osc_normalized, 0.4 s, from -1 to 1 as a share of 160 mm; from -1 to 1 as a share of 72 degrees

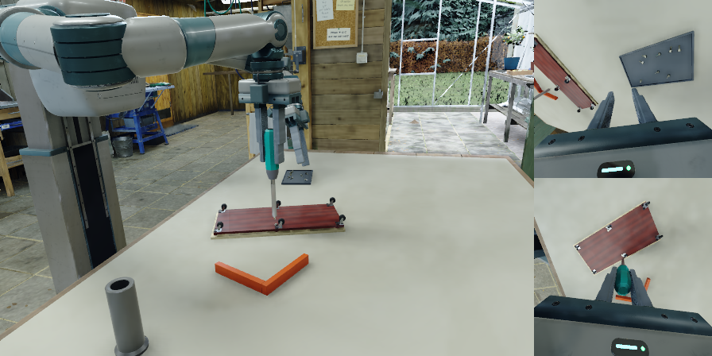R 617 -136 948, 0 0 -100, 96 -28 0, 28. L 593 233 837, 27 -41 -87, 7 91 -41, 41. Base. Camera 882 -897 1156, -33 89 -30, 94 33 -5

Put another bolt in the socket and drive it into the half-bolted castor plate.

[0.010, 0.006, -0.054, 0.000, 0.000, 0.000, 1.00, -0.008, 0.324, -0.116, 0.193, -0.113, -0.195, 0.36, 0.000, 0.000, 0.000]
